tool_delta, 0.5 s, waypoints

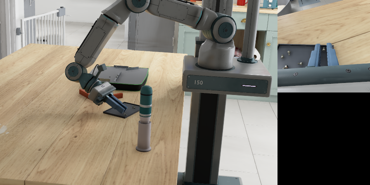R -36 555 1601, 80 49 -35, -40 -1 -92, 13. Base. Camera 581, 1 29 96, 100 -4 0

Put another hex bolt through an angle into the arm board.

R494500508502500499510 B500500500
